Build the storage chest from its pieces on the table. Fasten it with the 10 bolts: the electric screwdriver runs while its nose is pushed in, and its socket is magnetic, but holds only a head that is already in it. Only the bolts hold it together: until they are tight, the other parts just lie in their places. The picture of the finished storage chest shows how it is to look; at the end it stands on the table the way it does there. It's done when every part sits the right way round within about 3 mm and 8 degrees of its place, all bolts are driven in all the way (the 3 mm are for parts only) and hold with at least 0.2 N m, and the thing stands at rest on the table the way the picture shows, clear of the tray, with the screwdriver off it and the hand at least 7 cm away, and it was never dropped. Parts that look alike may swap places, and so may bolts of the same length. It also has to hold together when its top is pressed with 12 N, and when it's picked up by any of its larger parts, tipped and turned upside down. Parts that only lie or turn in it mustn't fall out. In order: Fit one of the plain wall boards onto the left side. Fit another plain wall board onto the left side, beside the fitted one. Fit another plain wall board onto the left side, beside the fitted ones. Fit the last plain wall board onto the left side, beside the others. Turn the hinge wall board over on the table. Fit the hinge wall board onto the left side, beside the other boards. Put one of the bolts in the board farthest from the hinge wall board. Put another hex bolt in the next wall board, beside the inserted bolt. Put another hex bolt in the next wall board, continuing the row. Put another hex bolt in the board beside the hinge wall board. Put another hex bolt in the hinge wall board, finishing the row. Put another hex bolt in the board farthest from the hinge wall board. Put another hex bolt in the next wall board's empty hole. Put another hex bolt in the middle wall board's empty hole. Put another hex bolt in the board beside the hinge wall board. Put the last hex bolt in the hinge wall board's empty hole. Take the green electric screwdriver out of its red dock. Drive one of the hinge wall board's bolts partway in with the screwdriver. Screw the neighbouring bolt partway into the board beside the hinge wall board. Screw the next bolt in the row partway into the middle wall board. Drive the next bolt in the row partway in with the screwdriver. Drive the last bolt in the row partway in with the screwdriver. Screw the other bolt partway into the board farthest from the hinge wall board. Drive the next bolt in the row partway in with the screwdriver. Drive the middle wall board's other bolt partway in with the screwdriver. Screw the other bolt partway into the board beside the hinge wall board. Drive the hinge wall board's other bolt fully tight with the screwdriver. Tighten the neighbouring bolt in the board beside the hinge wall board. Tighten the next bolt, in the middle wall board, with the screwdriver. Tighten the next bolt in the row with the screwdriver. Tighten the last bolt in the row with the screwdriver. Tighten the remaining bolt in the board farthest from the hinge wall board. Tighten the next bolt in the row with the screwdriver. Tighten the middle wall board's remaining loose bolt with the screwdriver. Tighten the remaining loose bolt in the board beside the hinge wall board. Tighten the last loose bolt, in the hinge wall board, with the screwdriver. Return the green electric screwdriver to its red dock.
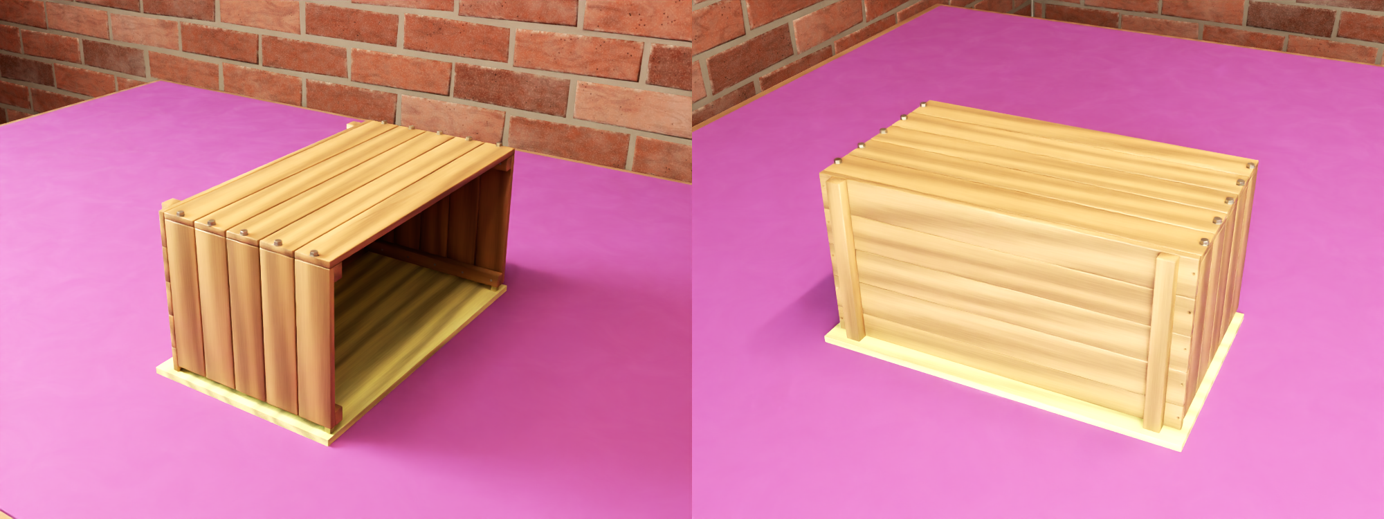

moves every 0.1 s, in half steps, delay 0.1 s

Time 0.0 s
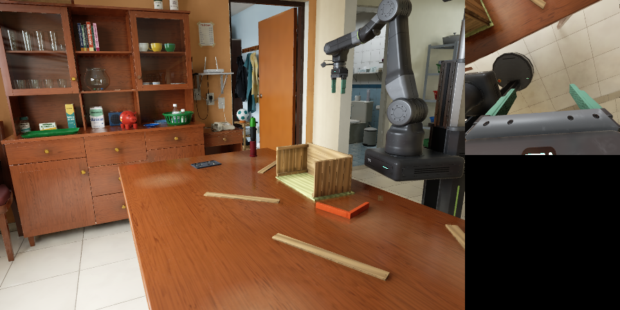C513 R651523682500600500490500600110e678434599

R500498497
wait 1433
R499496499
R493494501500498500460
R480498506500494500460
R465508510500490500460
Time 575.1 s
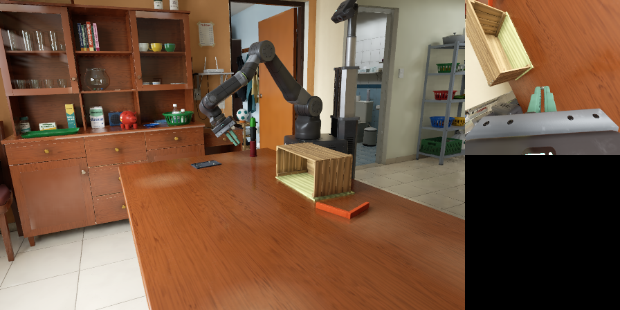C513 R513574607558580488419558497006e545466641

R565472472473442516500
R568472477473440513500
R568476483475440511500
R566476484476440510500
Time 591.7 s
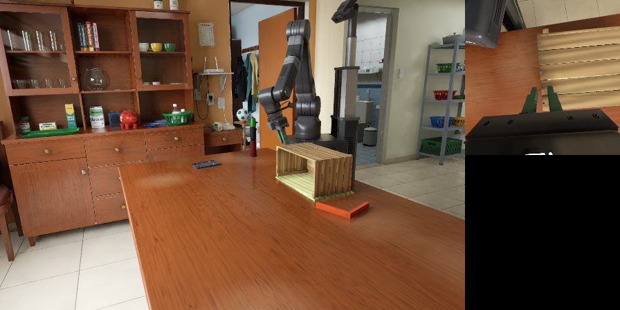C513 R564574599534593512534500406020e584447635

R501486501
R499470501501502501500
R496454501501506501500
R487454499503516500500
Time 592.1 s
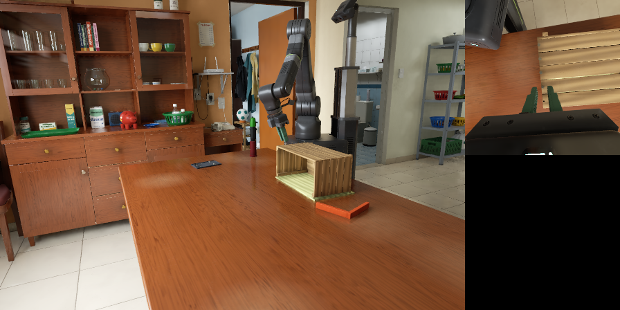C513 R563567599533594511530501405020e586445639

R477462497507528499500
R463480494513544496500
R453500493516556496500
R446514495517562494500
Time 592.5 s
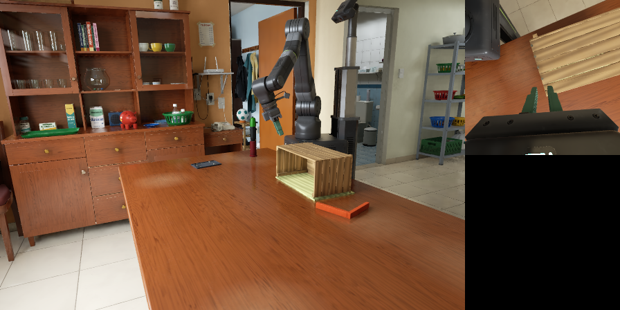C513 R554564597539592507495510401020e582445640

R445516499518564493500
R442516502520564494500
R441516503520564494500
R439516504520564491500
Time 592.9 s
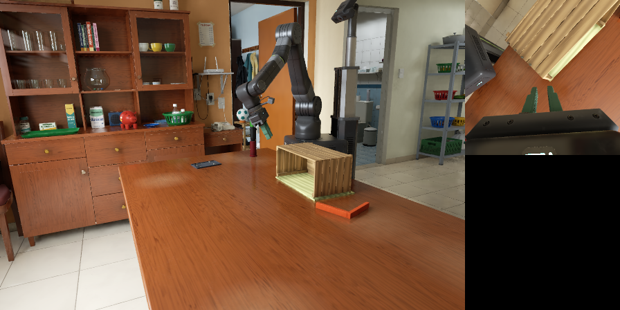C513 R543568597545589501454524414020e571451637

R438516506521564490500
R438516509521564490500
R438516511521562490500
R438516517521562487500
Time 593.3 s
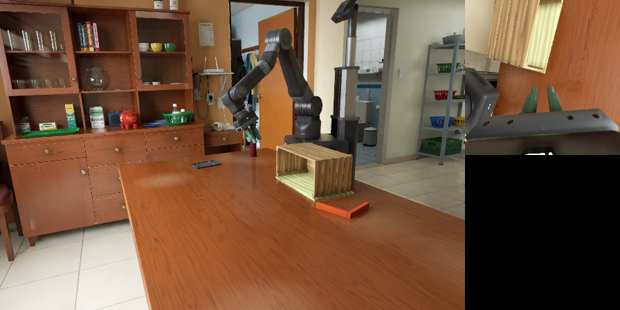C513 R527572599551585490421542456020e558457638

R436520521523562486500
R436522521521562484500
R436522521521560484500
R439520527523560483500
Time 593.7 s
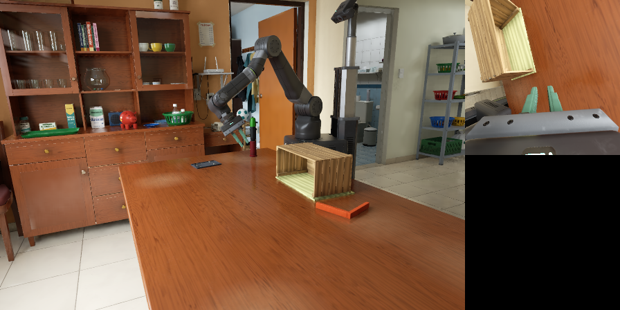C513 R514576603554582480417555498020e546465641

R438518534523560480500
R435520537521560479500
R435524540521560479500
R436526544523560477500
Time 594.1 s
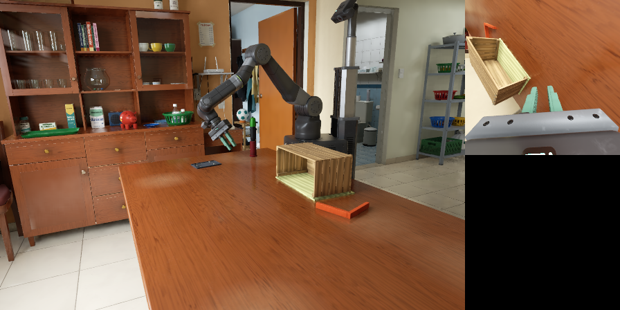C513 R498582612555577467440564549020e534473647

R438524548523558474500
R439522550521558473500
R441522551521558473500
R444522554520556472500
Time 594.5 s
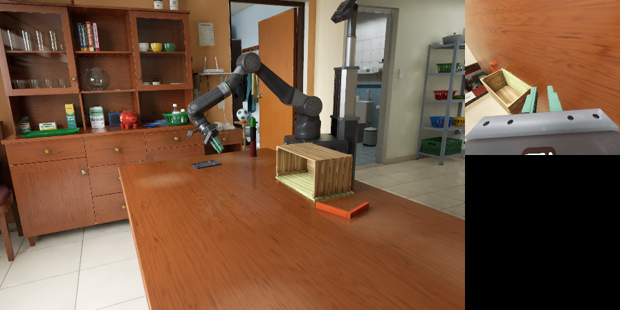C513 R485587621554572457477562575020e524482656

R446524557518556470500
R448526564518556467500
R449526568518556467500
R452524571518554465500
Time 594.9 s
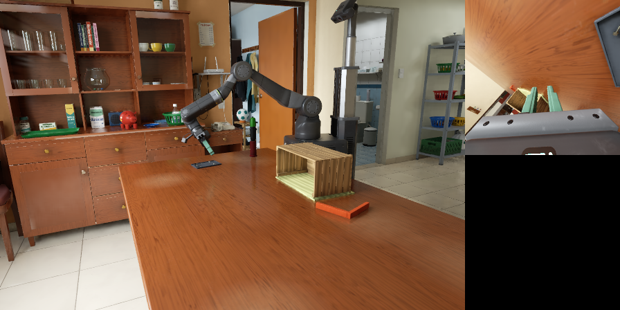C513 R473593635550566444526550583020e515492668

R456524572517554463500
R458526576515554462500
R459526578514554460500
R465528578513550462500
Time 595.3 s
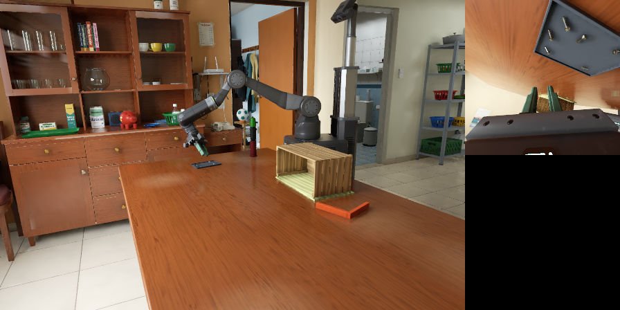C513 R463598652543560432569526567020e509502682

R471532578511546463500
R478532565508538469500
R485532547506528477500
R492528525503516486500
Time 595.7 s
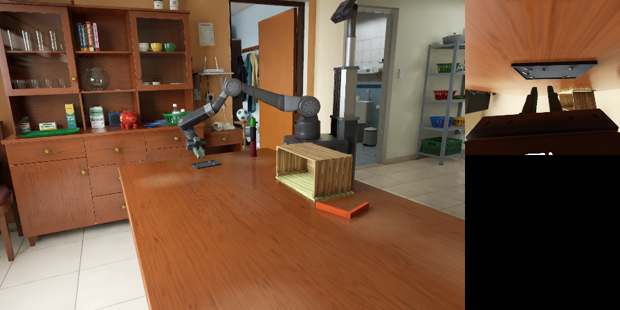C513 R458606666536555425589503545020e507512693

R499520510
R501510501501502499500
hold
hold
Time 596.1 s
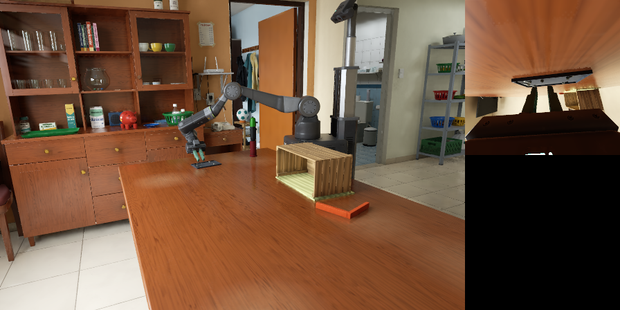C513 R457609667535555424591500542020e506515695

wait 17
R501498501500500500492
R501500501
hold
R501504499
